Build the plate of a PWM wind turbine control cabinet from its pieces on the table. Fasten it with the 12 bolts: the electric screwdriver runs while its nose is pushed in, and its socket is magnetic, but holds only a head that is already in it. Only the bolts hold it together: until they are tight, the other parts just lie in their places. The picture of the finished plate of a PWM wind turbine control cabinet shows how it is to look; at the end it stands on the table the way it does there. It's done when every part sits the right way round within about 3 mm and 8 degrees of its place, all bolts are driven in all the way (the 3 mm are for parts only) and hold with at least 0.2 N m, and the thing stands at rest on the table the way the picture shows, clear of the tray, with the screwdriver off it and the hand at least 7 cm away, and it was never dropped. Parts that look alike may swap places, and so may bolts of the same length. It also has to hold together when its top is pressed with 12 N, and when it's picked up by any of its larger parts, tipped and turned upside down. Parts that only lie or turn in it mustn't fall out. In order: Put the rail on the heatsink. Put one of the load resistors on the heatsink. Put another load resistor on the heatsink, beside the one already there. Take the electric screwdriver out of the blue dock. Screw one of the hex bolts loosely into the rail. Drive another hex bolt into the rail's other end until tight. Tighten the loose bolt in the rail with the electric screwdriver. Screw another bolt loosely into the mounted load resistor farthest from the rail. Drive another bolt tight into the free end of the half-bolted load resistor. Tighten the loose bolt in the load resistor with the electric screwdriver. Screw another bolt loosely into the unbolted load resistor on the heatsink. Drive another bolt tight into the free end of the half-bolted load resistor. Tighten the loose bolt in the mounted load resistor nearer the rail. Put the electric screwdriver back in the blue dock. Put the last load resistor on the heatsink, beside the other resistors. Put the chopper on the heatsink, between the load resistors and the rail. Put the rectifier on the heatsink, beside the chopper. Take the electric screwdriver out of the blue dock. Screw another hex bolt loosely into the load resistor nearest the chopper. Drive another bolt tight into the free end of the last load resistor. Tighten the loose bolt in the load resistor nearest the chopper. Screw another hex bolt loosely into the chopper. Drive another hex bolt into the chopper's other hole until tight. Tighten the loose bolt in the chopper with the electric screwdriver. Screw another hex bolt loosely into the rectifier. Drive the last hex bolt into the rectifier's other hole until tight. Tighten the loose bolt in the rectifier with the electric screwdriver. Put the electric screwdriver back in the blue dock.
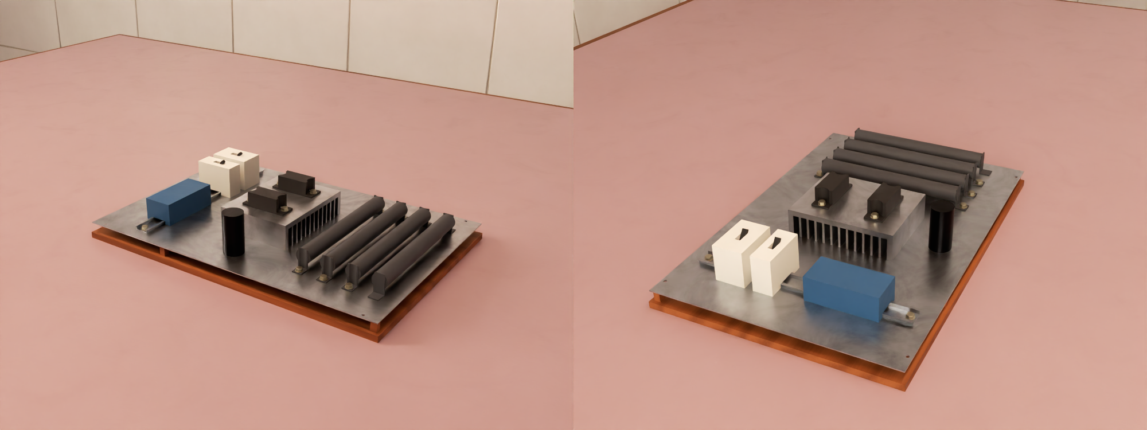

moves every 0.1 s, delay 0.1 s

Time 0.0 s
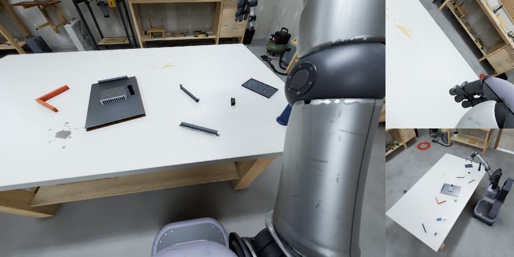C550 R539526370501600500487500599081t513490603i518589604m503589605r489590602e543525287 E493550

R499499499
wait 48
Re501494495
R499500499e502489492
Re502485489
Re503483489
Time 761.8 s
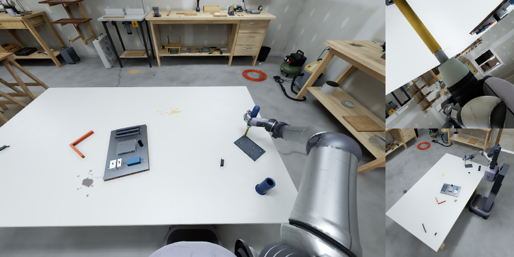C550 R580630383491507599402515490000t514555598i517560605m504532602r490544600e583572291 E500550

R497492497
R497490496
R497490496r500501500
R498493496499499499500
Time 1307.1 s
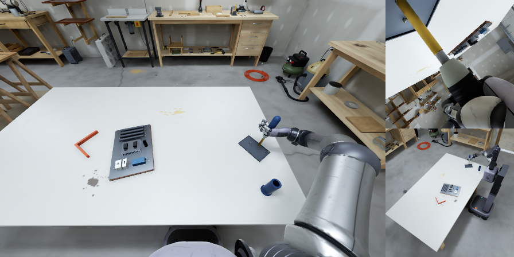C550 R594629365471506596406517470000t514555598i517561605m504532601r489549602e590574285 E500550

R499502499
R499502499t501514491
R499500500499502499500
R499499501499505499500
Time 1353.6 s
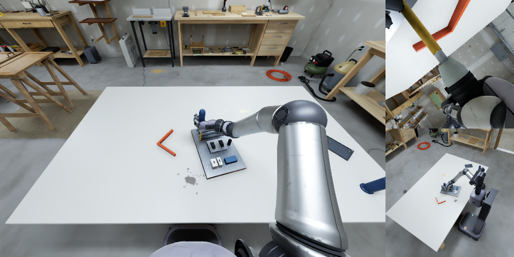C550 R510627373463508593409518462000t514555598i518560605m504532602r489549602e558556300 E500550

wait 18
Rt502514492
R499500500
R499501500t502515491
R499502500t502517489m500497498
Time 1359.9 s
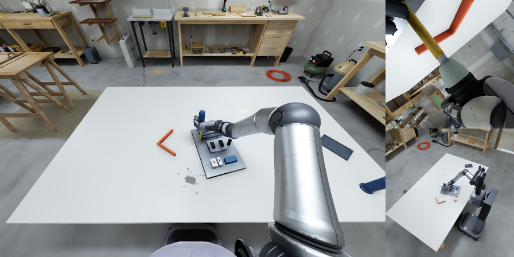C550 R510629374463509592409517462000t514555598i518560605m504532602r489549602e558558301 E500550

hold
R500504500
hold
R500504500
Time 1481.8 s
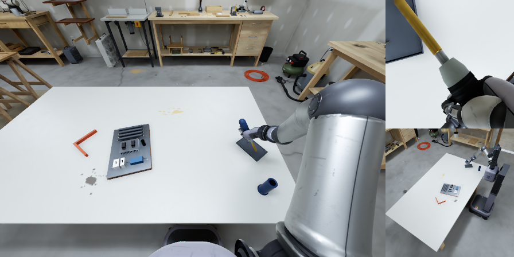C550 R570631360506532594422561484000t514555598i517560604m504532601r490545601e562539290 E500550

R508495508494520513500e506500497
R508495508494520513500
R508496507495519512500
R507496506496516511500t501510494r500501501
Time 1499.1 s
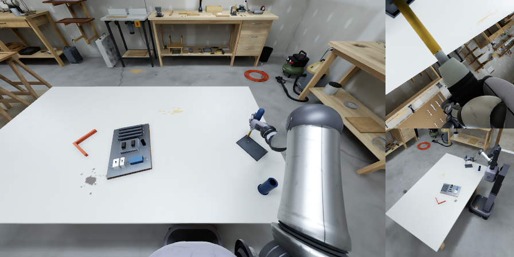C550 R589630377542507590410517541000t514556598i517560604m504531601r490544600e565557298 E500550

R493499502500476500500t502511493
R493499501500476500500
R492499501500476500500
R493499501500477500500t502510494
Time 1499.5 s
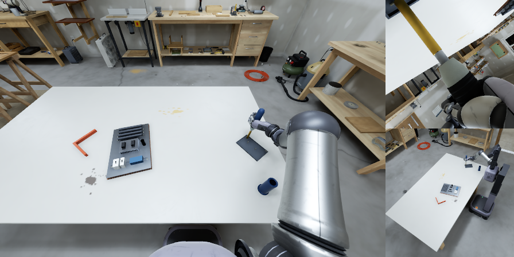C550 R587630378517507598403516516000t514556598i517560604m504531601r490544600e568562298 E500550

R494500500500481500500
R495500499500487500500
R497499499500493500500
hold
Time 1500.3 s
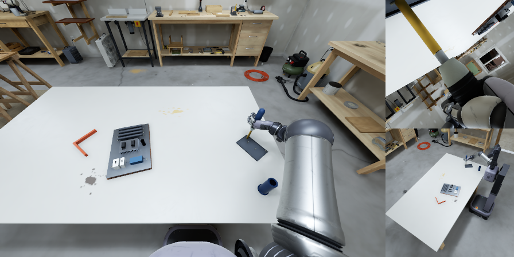C550 R584630378496507600401516495000t514556598i517560604m504531601r490544600e570569298 E500550

R500496499500503500500
R501496499500507500500
R503497498500513500500
R504497498500518500500
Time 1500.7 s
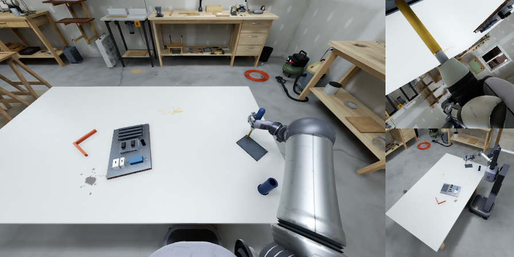C550 R585629378500507600401516499000t514556598i517560604m504531601r490544600e570567298 E500550

R505498497500522499500
R505498496500523499500e496478497
R505498496499524500500
R505498495499524500500
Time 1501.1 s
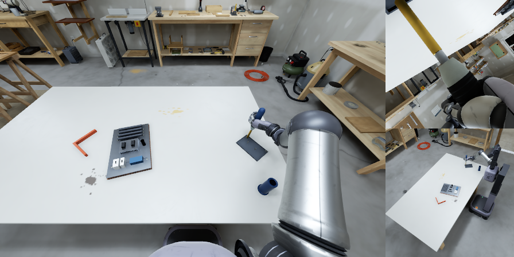C550 R587629378523506597404517522000t514556598i517560604m504531601r490544600e568562298 E500550

R504498495499524500500
R504498494499522500500t501511493
R503499494499518500500
R502499495499513500500
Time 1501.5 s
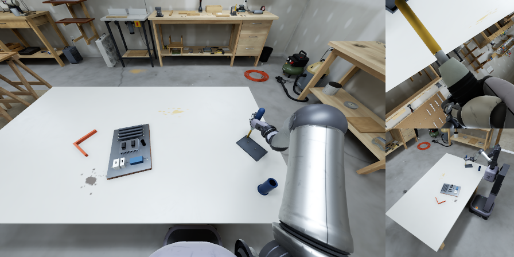C550 R590629376547506588412517545000t514556598i517560604m504531601r490544600e566556297 E500550

Rt501510494
R499500498
R499501499
R499503499
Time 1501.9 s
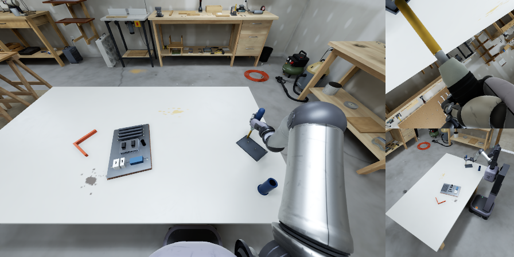C550 R591630375554507584417517553000t514556598i517560604m504531601r490544600e565555297 E500550

R499502499
Rt502511493
R498500499500497500500
R496500500500493500500
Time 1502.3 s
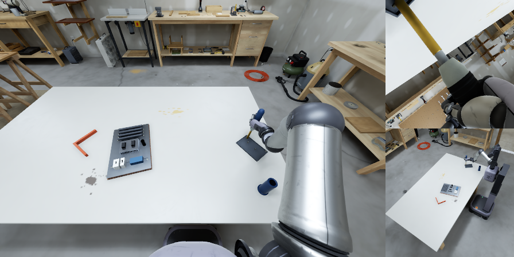C550 R591631375554507584417517553000t514556598i517560604m504531601r490544600e565556298 E500550

R493499501500486500500t501510494
R490499502500481500500
R488499502500477501500
R487500502500476501500
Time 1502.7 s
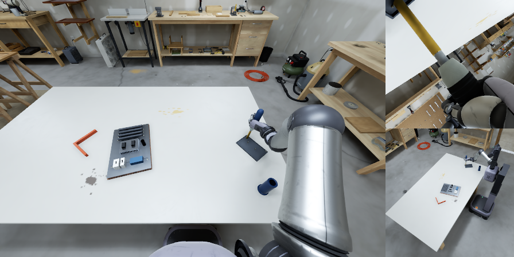C550 R588631376541507591410517540000t514556598i517560604m504531601r490544600e566557298 E500550

R487500501500475500500
R487500501500475500500t502511493
R487500501500475500500
R488500501500477500500r500499500
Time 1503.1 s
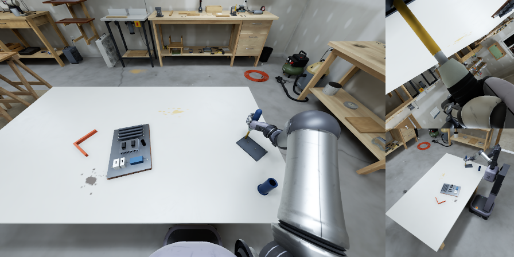C550 R584631377515507599402517514000t514556598i517560604m504531601r490544600e568562298 E500550

R492500503500483500500t502510494
R496500505500489500500
R500500508r500501501
R503500508
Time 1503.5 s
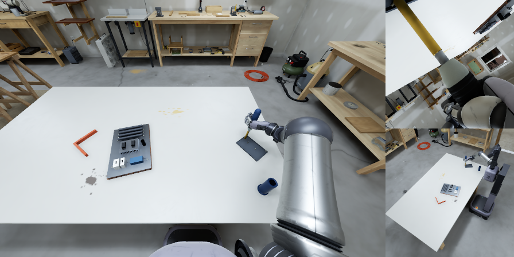C550 R581631379497507600401517496000t514556598i517560604m504531601r490543600e569567299 E500550

R505500508r500502501
R506500507i499493499r500502501
R506500506
R505500505
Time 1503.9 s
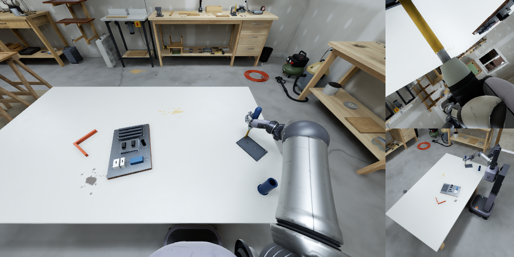C550 R582631381495508600401516494000t514556598i517561605m504531601r490545602e570571299 E500550

R504499503
R503499502
Rt501510494
R501499501
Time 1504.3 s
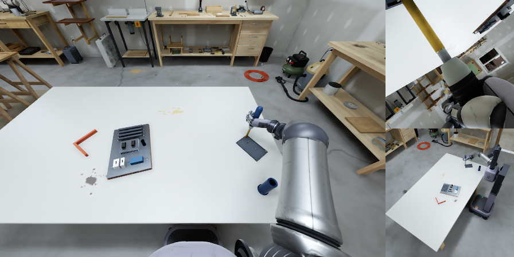C550 R584631382496508600401516494000t514556598i517561605m504531601r490546602e571572299 E500550

hold
hold
hold
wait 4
R499498500
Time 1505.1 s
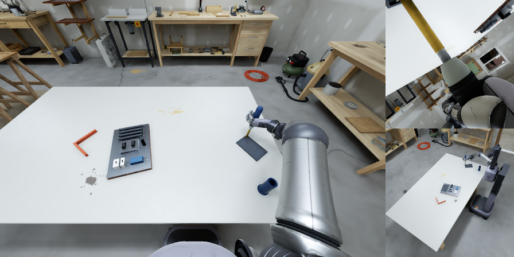C550 R584631382496508600401516495000t514556598i517561605m504531601r490546602e571573299 E500550

R499496499
R498494499
R497491498
R497489497
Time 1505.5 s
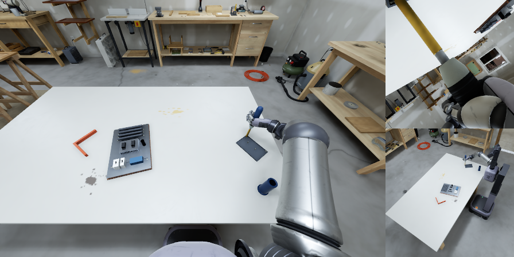C550 R584630382496507600402516495000t514556598i517561605m504531601r490546602e571572299 E500550

R497490496500499500500
R498493496
R498496496500498498500
R496498495499496496500
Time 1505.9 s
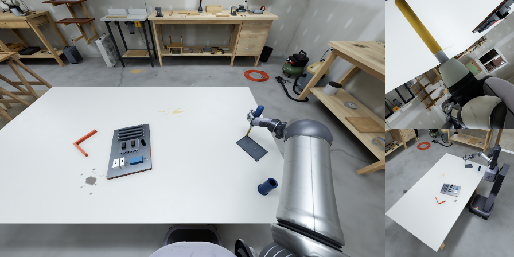C550 R583628381495507600402517494000t514556598i517561605m504531601r490546602e570570299 E500550

R493500492499492493500i500492499
R491502488499488489500
R489504485499485486500
R487505484499483485500
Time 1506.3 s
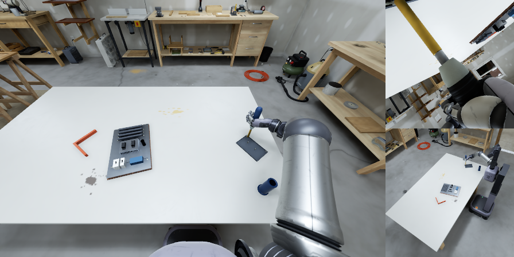C550 R581629379487508599404525485000t514555598i517560605m504531601r490546602e570569299 E500550

R486506483499482484500
R486506483499481484500
R486505482498481483500
R486505482498481483500
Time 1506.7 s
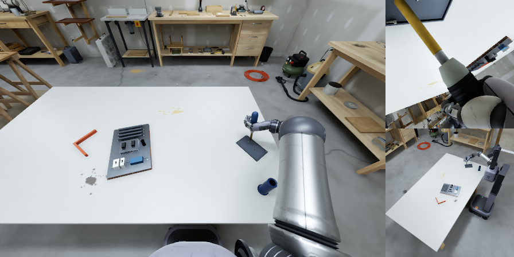C550 R577631374470513594415540467000t514555598i517560605m504531601r490546602e567568300 E500550

R485504482498481483500
R485505481499482483500
R485505482499482483500
R485505482500482483500r500500499
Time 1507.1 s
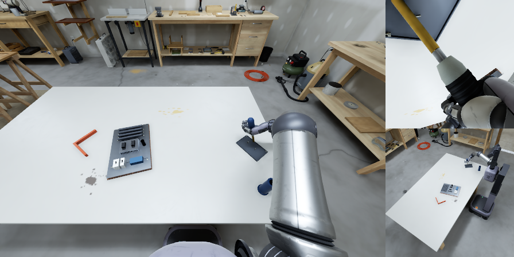C550 R572634368454521586432554451000t514555598i517560605m504531601r490546602e562566301 E500550

R485505483501481483500
R485505483502481484500r500499499
R485505483504481485500r500498499
R485504483506482485500e481490501
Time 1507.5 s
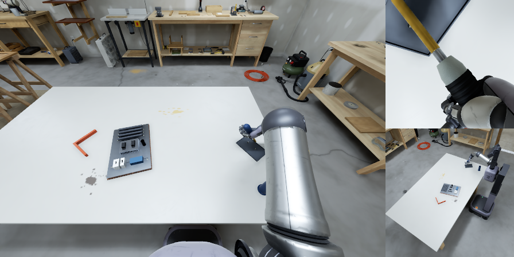C550 R567636363442529576454566440000t514555598i517560605m504531601r490545601e555564303 E500550

R485504482508482486500
R484504482509481486500t501511493
R484505483509481486500
R485505484509481485500i500492498
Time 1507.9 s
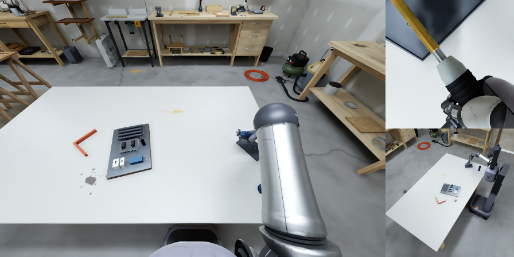C550 R562637357432532566477576439000t514556598i517560605m504531601r490544600e549560303 E500550

R485506484509481486500t500510494
R486506483509481486500
R487506484509482486500
R487508485508483487500t501511494i499493499
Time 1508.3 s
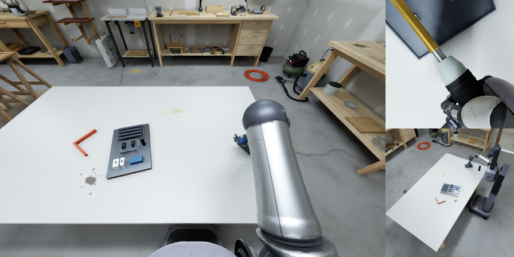C550 R557640352425537555502584446000t514555598i518560605m504531601r490544600e542558303 E500550

R489512487507485489500
R491517490506488491500t501511493m500498499
R495521494506490493500t501514491
R498524497505492494500
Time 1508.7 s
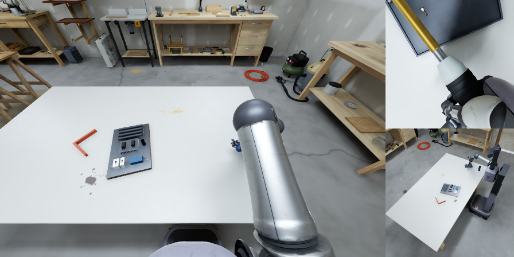C550 R554644348421542546520587455000t514555599i517560605m504532601r490544600e536558303 E500550

R499523499505493495500t501511493i500492498
R500520499504495496500t501510494
R500514499
R499508498501498498500
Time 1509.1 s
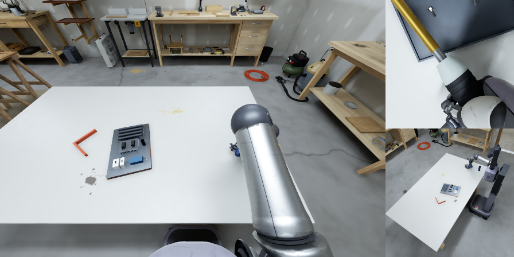C550 R554652348420543542527588461000t514556598i518560605m504532602r490544600e536562304 E500550

R499503499
hold
hold
hold
hold
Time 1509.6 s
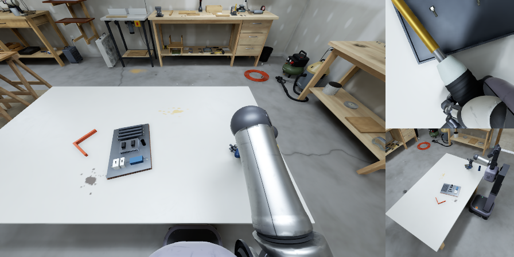C550 R554654348420543541528588462000t514556598i518560605m504532602r490544600e536563304 E500550

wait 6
Rt501511493
hold
hold
Rt501510494
hold
hold
Ri500493499
hold
hold
Rr500499500
hold
hold
Rr500501501
hold
hold
Rr500501500
hold
hold
R499499499
R499500498r500499500
R499500498501500499500
R499501499
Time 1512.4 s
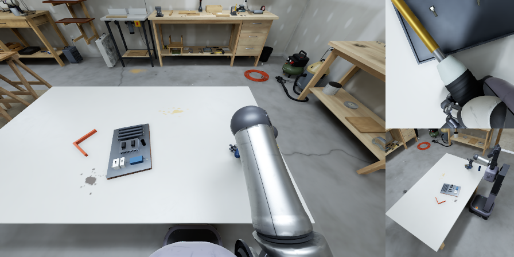C550 R554654348420543541528588462000t514555598i518560605m504532602r490545601e536563304 E500550

R499502500r500501500
R498502501
R499501501500501500500
R499500500r500499500
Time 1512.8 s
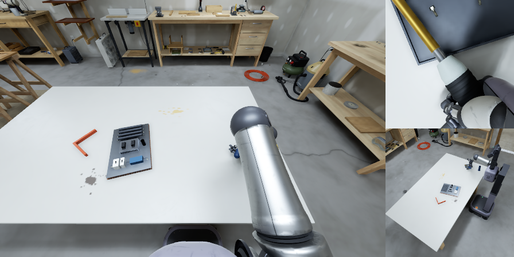C550 R554655348420543541528588463000t514555598i518560605m504532602r490545601e536564304 E500550

Rr500498499
hold
Rr500501500
Rr500501500
Rr500500501
Rr500498500
hold
R501498501i499493498r500501500
R502498502r500503501
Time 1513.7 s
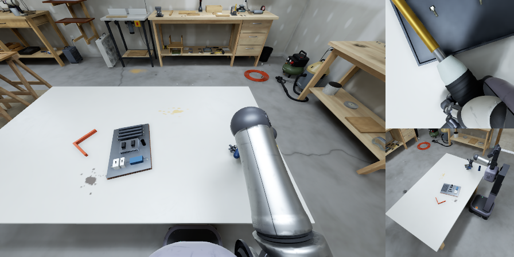C550 R554655348420543542528588462000t514555598i518560605m504532602r490544601e536564304 E500550

hold
Rr500499500
Ri499493499r500497499
hold
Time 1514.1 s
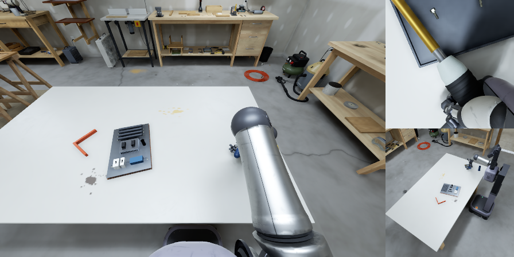C550 R555655349420543542528588462000t514555598i518560604m504532602r490546602e537565305 E500550

Rr500501500
R500499500
hold
R499499499r500499499
R498499498r500497499
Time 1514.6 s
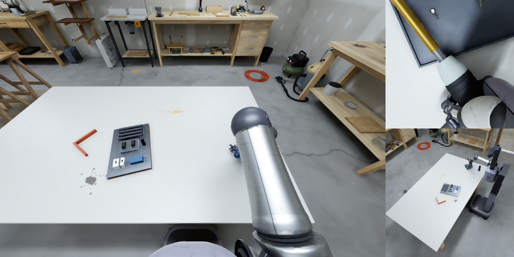C550 R555655349420543542528588462000t514555598i517560605m504532602r490546601e537565305 E500550

R497498498502500503500
R498497499506503508500
R500496500507504510500r500502501
R503496501r500503501
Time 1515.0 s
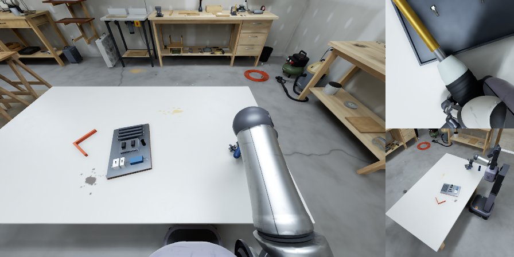C550 R554655349419538545523591465000t514555598i517560605m504532602r490543601e538564304 E500550

R503497502
R502498501501501501500r500499499
R500498500r501497499
hold
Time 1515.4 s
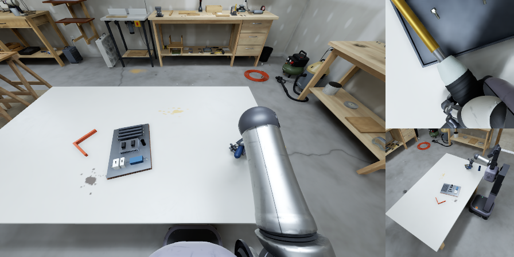C550 R555654349418532548518593468000t514555598i517560605m504532602r490545601e541564305 E500550

hold
Rr500501500
Rt502510494
hold
Rr500499499
hold
R499498499
R499496498
R499493497r500500501
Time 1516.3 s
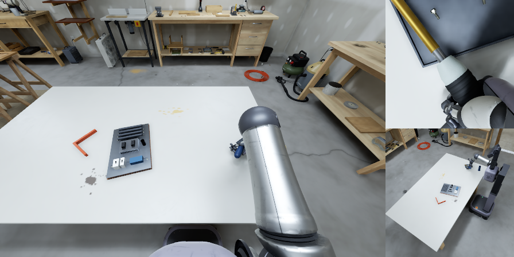C550 R555654349419532548518593468000t514555598i517560605m504532602r490543600e541564304 E500550

R498487494
R498481493
R497480493
R497484494r499501500
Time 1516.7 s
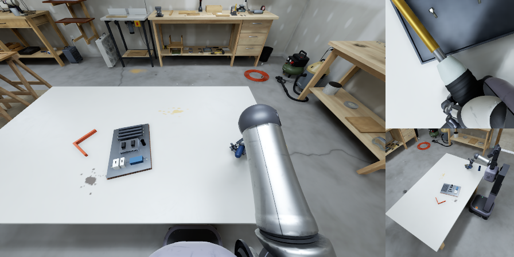C550 R555651348419532548518593468000t514555598i517560605m504532602r490544601e540561304 E500550

R498489496
R499493497
R500490499498502500500
R500486500496505501500r500499500
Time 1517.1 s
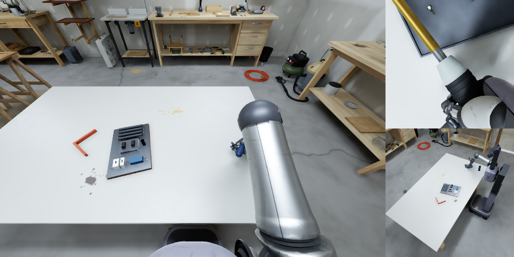C550 R554647347419532548517593468000t514555598i517560605m504532602r489545601e539558303 E500550

R503481502493508502500
R507479503490512503500
R511481505487515505500t501510494r500501500
R513484506486517506500
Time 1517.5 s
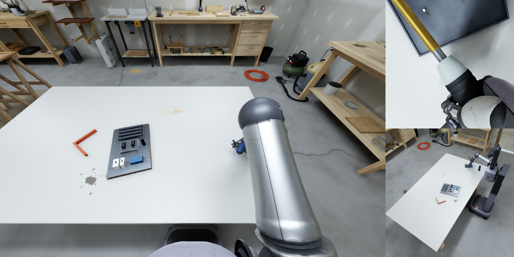C550 R556643348422533552513591461000t514555598i517560605m504532602r489544601e539556302 E500550

R515487507485518506500
R515489508485518506500r500499500
R515490508485518506500
R515490508486518507500
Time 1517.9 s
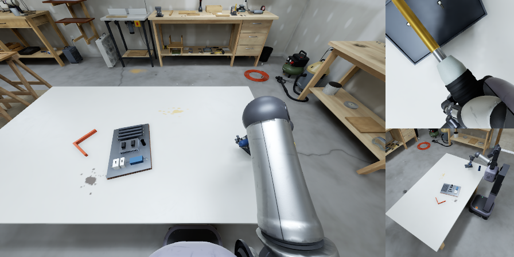C550 R561638351430537561498584446000t514555598i517560605m504532602r489545601e541555302 E500550

R516489508486518508500r500501500
R516489507487518508500
R516489507487518510500
R515489507488518511500r501499500
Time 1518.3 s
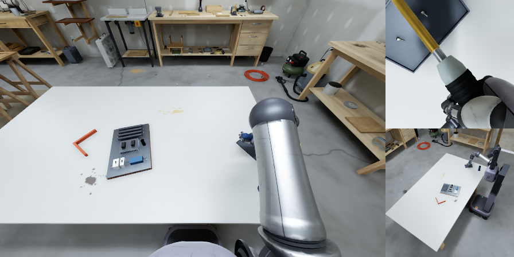C550 R566636354440542568479574436000t514555598i517560605m504532602r489545601e546556302 E500550

R516489508489518512500
R516490508490518512500
R516490508490518512500
R515490508490518512500
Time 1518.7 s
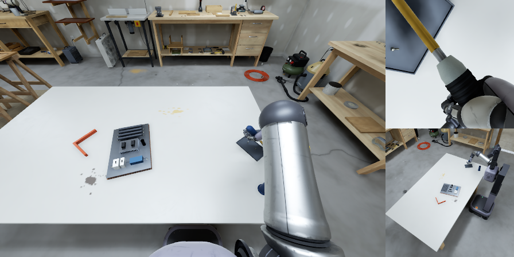C550 R572633356448544574457561433000t514555598i517560605m504532602r490544601e552558302 E500550

R515490508490518513500r500501500
R514491507491517512500
R512492506492515511500
R509493505494512508500r500499500
